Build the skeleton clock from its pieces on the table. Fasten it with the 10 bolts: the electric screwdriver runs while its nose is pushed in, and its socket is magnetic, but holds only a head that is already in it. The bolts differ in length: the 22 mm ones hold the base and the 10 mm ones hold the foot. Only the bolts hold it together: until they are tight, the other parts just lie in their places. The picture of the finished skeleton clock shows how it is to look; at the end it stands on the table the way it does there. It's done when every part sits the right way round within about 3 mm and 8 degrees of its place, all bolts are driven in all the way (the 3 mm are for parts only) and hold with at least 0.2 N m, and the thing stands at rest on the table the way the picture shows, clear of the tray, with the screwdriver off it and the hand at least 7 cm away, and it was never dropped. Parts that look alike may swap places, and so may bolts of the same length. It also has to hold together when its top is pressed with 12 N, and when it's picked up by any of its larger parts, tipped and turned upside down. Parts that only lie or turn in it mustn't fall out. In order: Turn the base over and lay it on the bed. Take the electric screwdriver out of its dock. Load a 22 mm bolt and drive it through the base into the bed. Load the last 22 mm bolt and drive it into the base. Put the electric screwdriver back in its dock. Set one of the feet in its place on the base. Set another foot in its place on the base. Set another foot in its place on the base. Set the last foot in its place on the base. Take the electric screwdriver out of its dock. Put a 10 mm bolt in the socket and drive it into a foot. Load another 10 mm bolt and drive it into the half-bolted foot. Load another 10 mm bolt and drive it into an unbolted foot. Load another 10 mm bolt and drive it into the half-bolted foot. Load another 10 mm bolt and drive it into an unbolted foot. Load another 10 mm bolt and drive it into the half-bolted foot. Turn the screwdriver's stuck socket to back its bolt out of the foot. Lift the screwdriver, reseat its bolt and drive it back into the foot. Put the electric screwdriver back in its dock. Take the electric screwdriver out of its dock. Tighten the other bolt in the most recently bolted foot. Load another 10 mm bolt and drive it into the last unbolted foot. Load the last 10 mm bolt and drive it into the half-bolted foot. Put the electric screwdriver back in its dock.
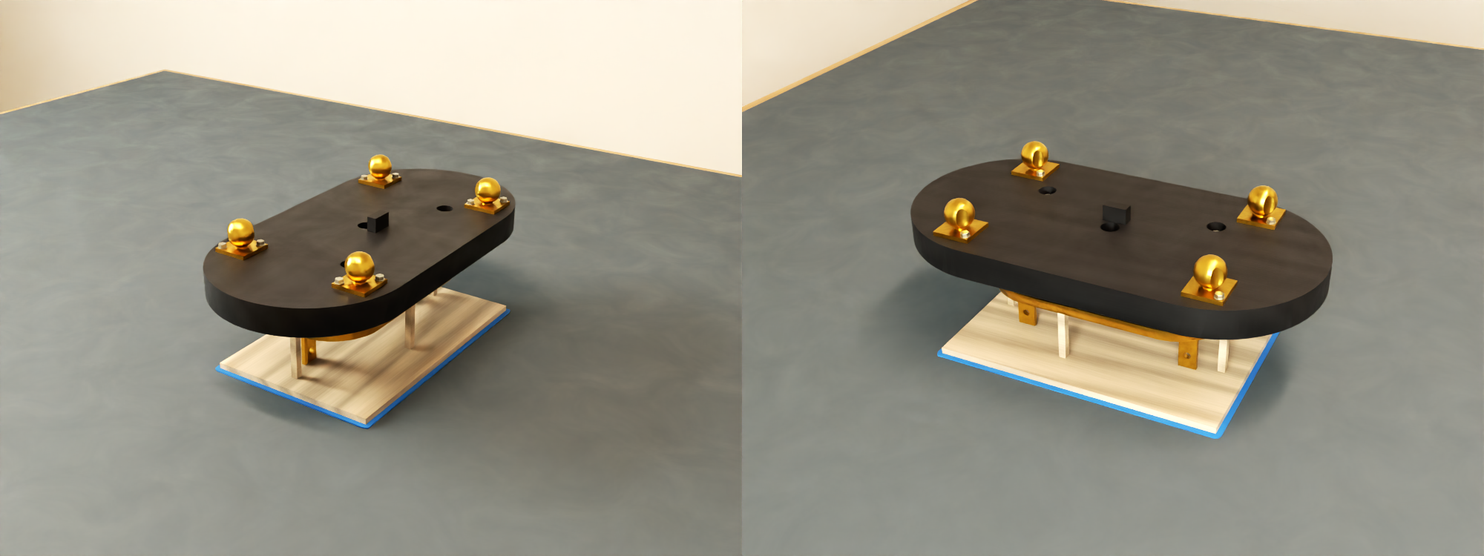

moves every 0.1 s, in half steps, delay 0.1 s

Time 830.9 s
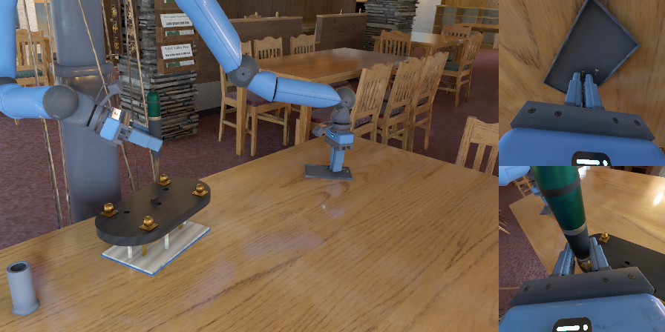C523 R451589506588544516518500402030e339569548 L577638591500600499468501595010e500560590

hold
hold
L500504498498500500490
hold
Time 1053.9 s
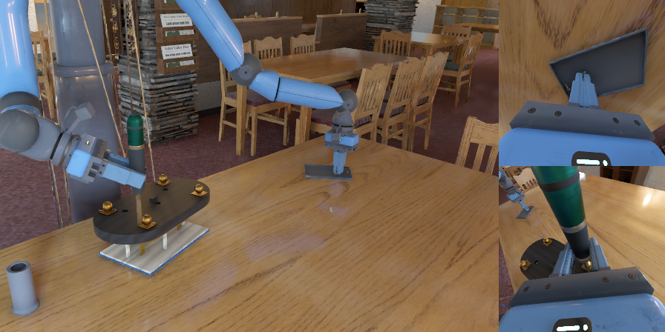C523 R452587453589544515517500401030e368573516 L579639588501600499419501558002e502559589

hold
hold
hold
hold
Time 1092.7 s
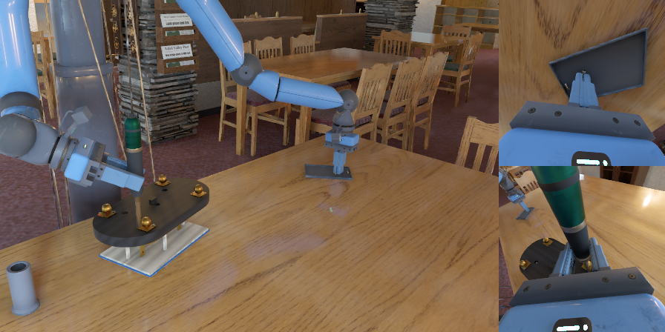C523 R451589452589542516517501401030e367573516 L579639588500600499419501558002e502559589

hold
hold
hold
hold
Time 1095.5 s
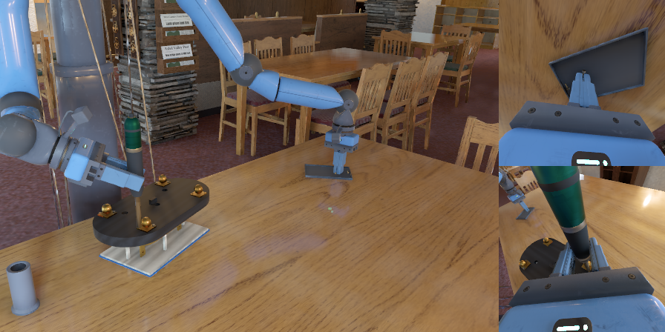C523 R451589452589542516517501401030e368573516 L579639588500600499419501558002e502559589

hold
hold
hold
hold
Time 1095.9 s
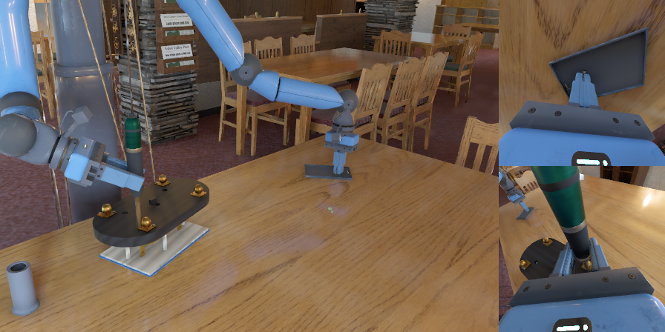C523 R451589452589542516517501401030e368573516 L579639588500600499419501558002e502559589

hold
hold
hold
hold
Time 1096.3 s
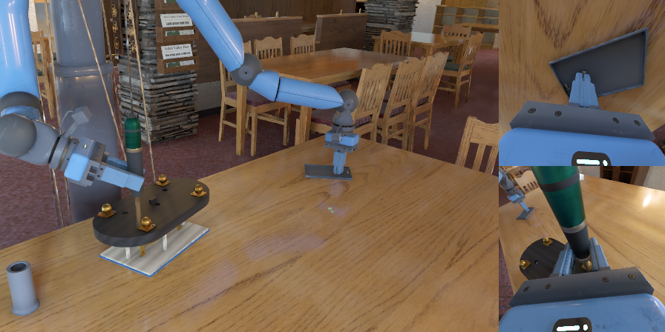C523 R451589452589542516517501401030e368573516 L579639588500600499419501558002e502559589

hold
hold
hold
hold
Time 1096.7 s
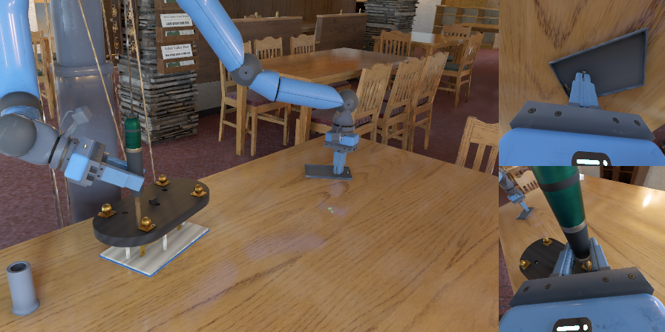C523 R451589452589542516517501401030e368573516 L579639588500600499419501558002e502559589

hold
hold
hold
hold
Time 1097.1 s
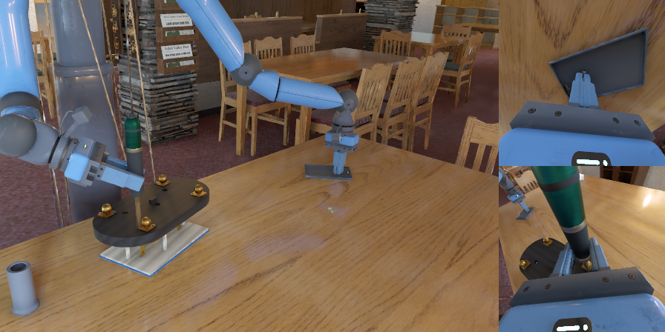C523 R451589452589542516517501401030e368573516 L579639588500600499419501558002e502559589

hold
hold
hold
hold
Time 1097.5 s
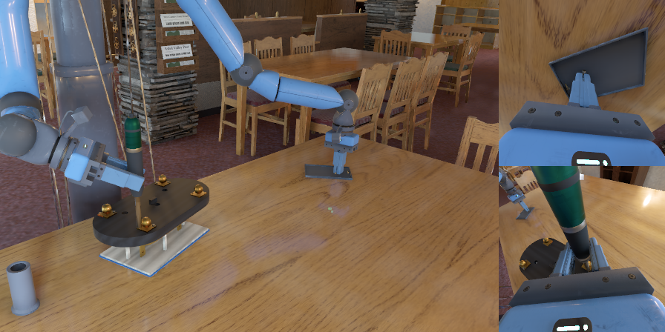C523 R451589452589542516517501401030e368573516 L579639588500600499419501558002e502559589

hold
hold
hold
hold
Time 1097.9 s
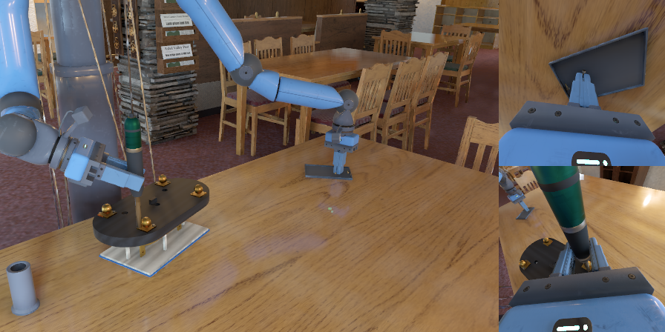C523 R451589452589542516517501401030e368573516 L579639588500600499419501558002e502559589

hold
hold
hold
hold
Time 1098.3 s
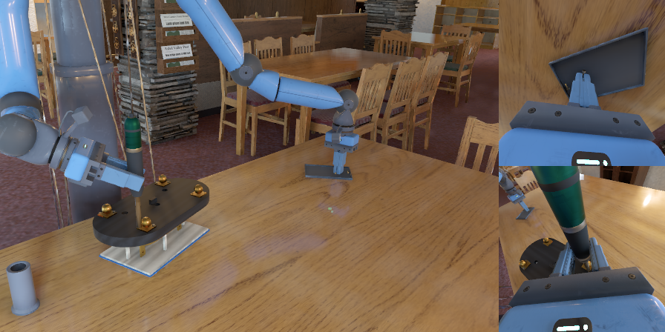C523 R451589452589542516517501401030e368573516 L579639588500600499419501558002e502559589

hold
hold
hold
hold
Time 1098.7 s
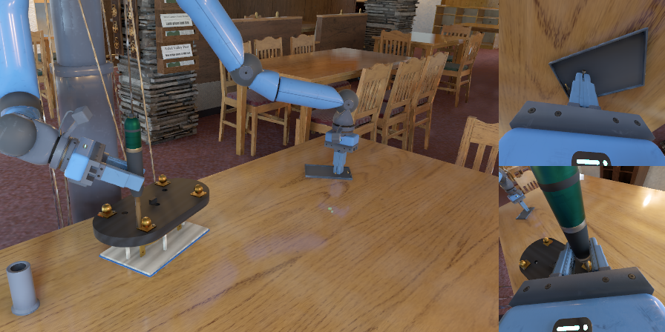C523 R451589452589542516517501401030e368573516 L579639588500600499419501558002e502559589

hold
hold
hold
hold
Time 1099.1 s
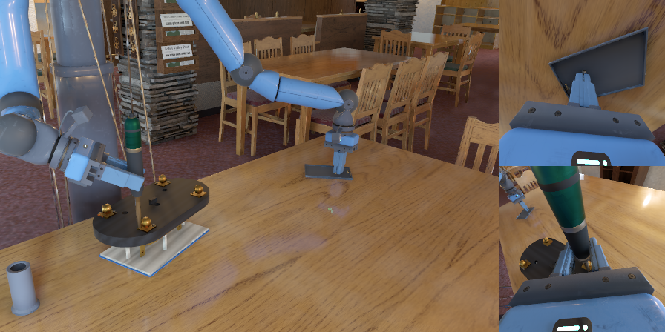C523 R451589452589542516517501401030e368573516 L579639588500600499419501558002e502559589

hold
hold
hold
hold
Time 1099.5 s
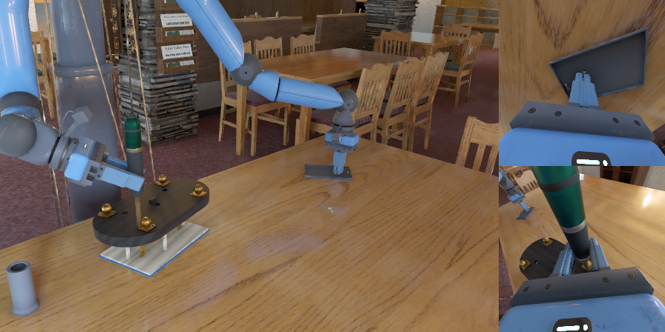C523 R451589452589542516517501401030e368573516 L579639588500600499419501558002e502559589

hold
hold
hold
hold
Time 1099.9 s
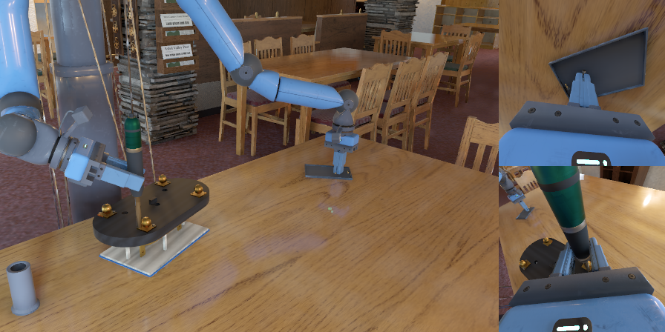C523 R451589452589542516517501401030e368573516 L579639588500600499419501558002e502559589

hold
hold
hold
hold
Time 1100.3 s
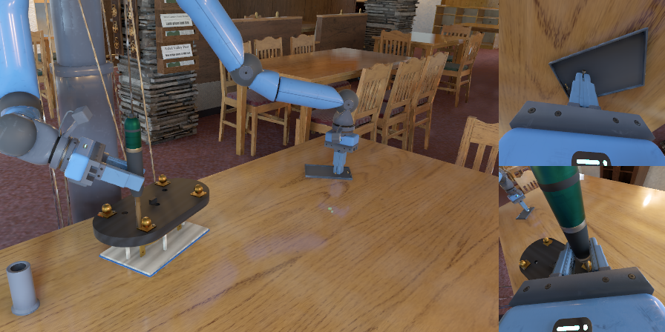C523 R451589452589542516517501401030e368573516 L579639588500600499419501558002e502559589

hold
hold
hold
hold
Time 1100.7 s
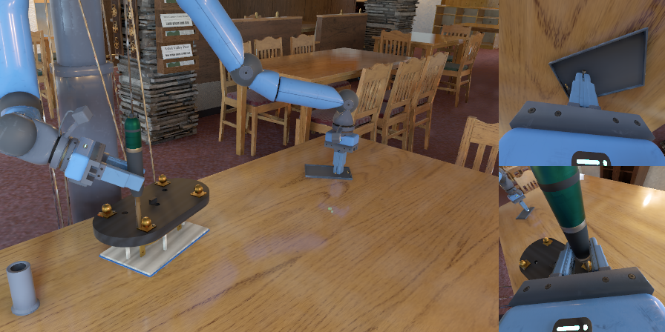C523 R451589452589542516517501401030e368573516 L579639588500600499419501558002e502559589

hold
hold
R499496506 L500500502500500500514
L500500502500500500508
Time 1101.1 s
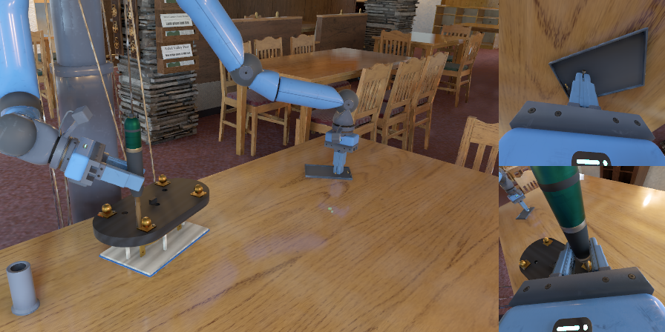C523 R451589452589542516517501401030e368573516 L579639588500600499419501558002e502559589

hold
hold
L498496502
L493482497
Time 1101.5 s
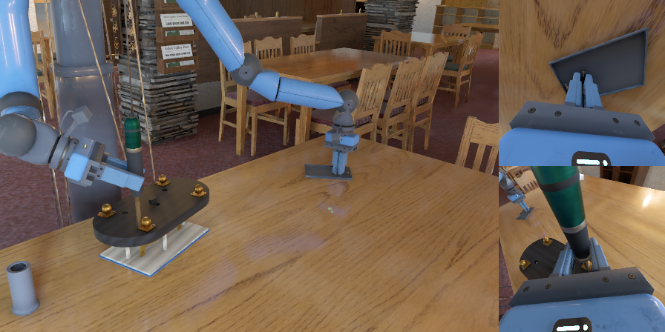C523 R451589452589542516517501401030e367573516 L579639588500600499419501558009e502559589

L483468484498504500500
L462466463496510499500
L445470446494514499500
L434472437492516499500
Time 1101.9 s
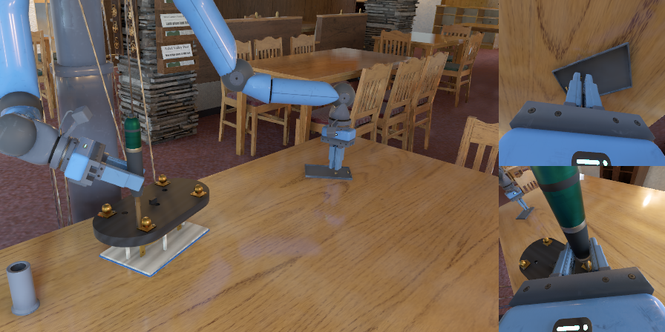C523 R451589452589542516517501401030e367573516 L573633582501600497422503562009e495563588

L433472433492516499503
L435472431492518501503
L435472431490518502503
L433472431490518500503
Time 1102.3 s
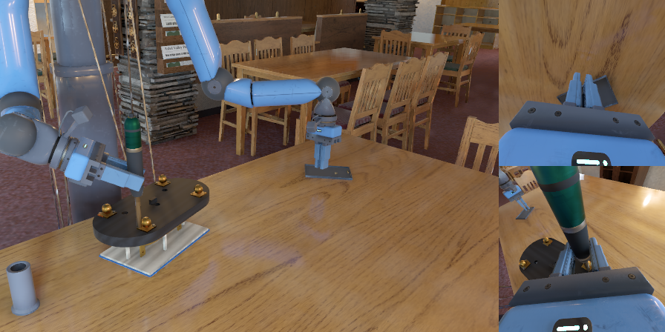C523 R451589452589542516517501401030e367573516 L559627567501600491430507571012e481569585

L431472430492520499496
L431470430492520501500
L431470430492520501500
L431476430492522499500
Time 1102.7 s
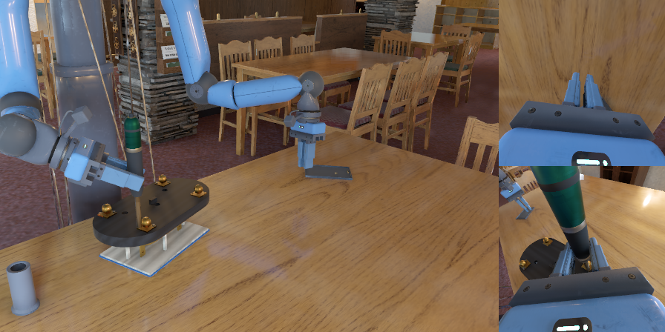C523 R451589452589542516517501401030e367573516 L544620551500599486442512580011e470572584

L431478430490522500500
L433476431490522500500
L435476431492524501500
L435478431492524501500
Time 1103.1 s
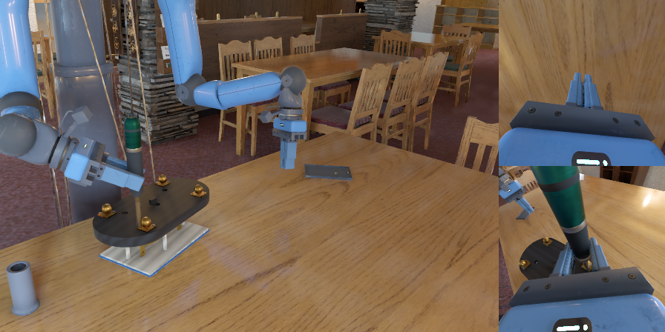C523 R451589452589542516517501401030e367573516 L530615536498598480456517588007e462573584

L433482431492524499503
L431484432492524499503
L431484432492526501503
L431484432492526501503
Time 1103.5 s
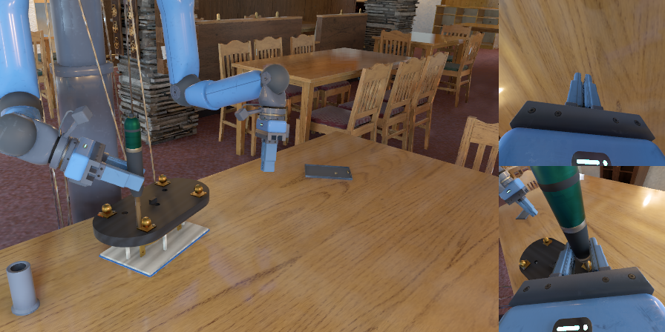C523 R451589452589542516517501401030e367573516 L515611520495597476473522594008e458574584

L431484430492526501497
L427484430492528501500
L423484431494528501500
L425486431494528501500
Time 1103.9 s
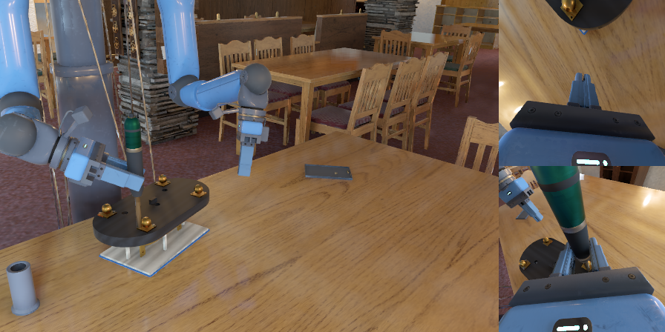C523 R451589452589542516517501401030e367573516 L499608505489596473493526596003e458574581

L429486432494530501495
L429486434494530501500
L427484432494530501500
L423484435494532501500
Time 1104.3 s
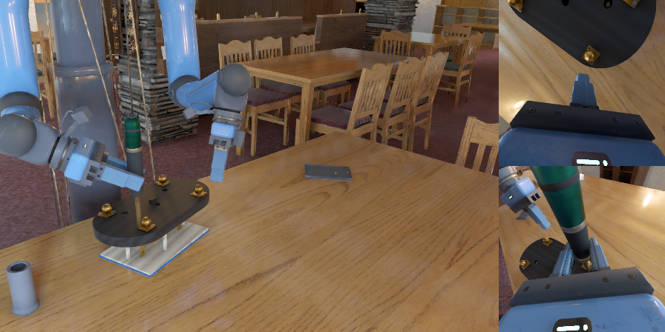C523 R451589452589542516517501401030e367573516 L483605489483595473514529595000e459573575

L424482437496532501500
L426482439496532501500
L431486444496530503500
L443496456496524503500
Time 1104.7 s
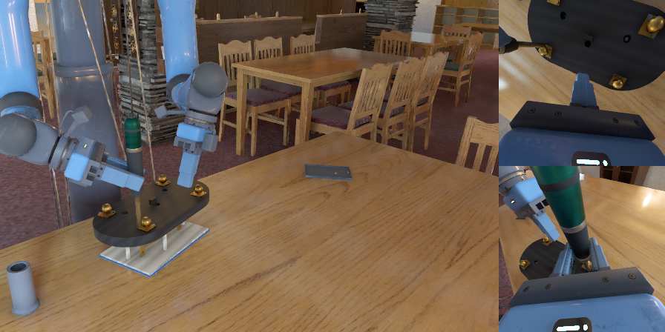C523 R451589452589542516517501401030e367573516 L467602475477594475536532588000e459570564

L459506470498516500500
L475516484498510500500
L484526490
L489530494
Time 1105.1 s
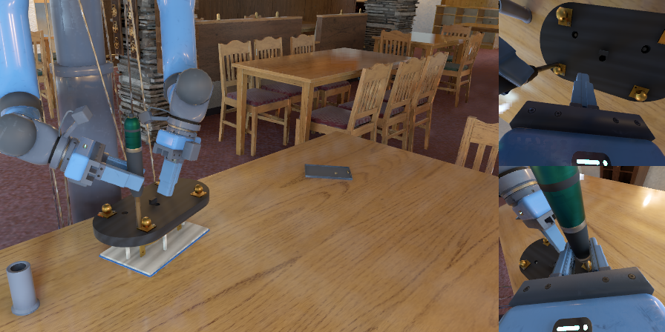C523 R451589452589542516517501401030e367573516 L459604469473594477545533583000e458568558

L493530495
L495528497
L496522499
L498512502
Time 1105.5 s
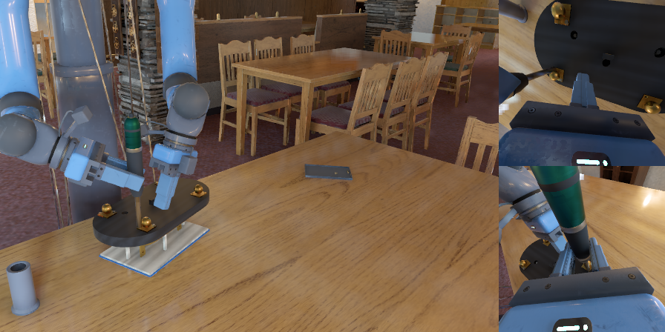C523 R451589452589542516517501401030e367573516 L457611467473594477545533583000e457568558

hold
hold
hold
hold
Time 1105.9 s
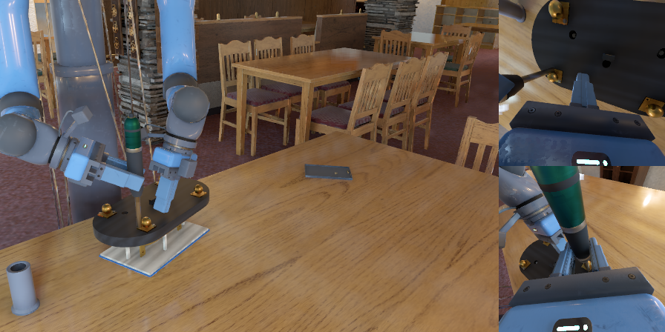C523 R451589452589542516517501401030e367573516 L457612467473594477545533583000e457568558

L500502502
L500508502
L498512502
L499512504
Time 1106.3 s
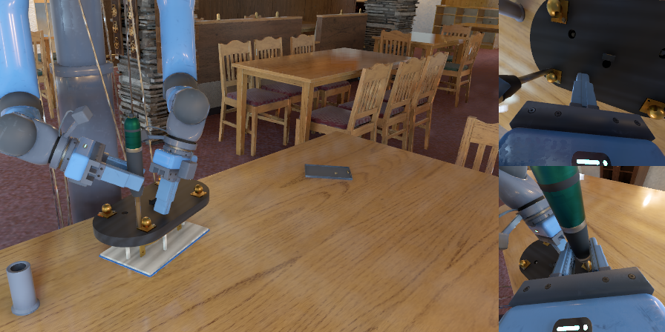C523 R451589452589542516517501401030e367573516 L457614467473594477545533583000e457568558

L499514504
L499518504
L499524504
L499526504
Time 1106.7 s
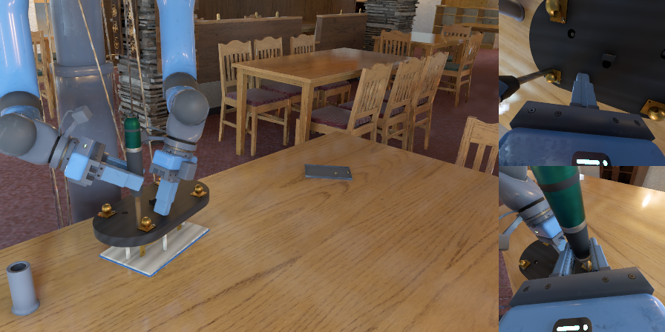C523 R451589452589542515517500401030e367573516 L457614467474593476545534582000e457568558

hold
L499528504
hold
hold
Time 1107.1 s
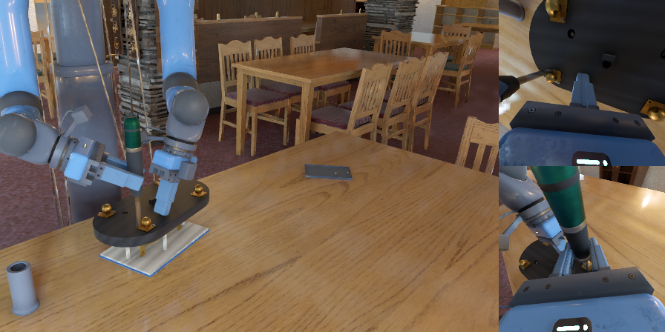C523 R451589452589542515517500401030e367573516 L457614467474593475545534582000e457569559

hold
hold
hold
hold
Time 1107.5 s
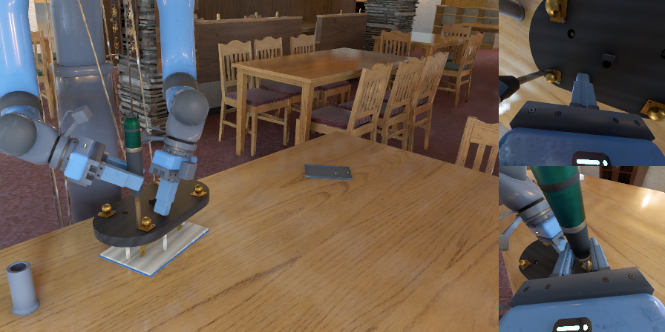C523 R451589452589542515516500401030e367573516 L457614467474593475545534582000e457569559

hold
hold
hold
hold
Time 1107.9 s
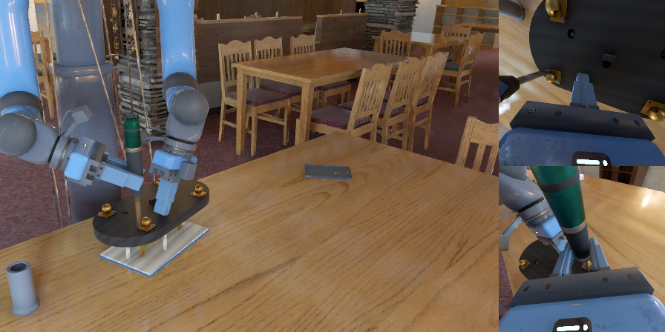C523 R451589452589542515517500401030e367573516 L457614467474593475545534582000e457569559

hold
hold
hold
hold
